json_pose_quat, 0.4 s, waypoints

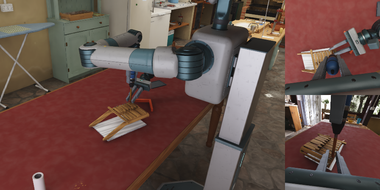R 516 -28 861, -8 91 -41, 100 9 -1, 27. L 517 -30 991, 2 0 -100, -28 -96 0, 36. Camera -262 1065 1594, 48 -75 -46, -82 -56 6
{"right": {"position": [0.516, -0.028, 0.861], "rotation": [0.403, -0.568, -0.617, -0.366], "gripper": 0.027}, "left": {"position": [0.517, -0.030, 0.991], "rotation": [0.001, -0.990, 0.141, -0.009], "gripper": 0.036}}

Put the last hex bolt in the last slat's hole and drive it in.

{"right": {"position": [0.516, -0.027, 0.862], "rotation": [0.400, -0.570, -0.619, -0.363]}, "left": {"position": [0.513, -0.029, 0.993], "rotation": [0.001, -0.991, 0.137, -0.007], "gripper": 0.000}}
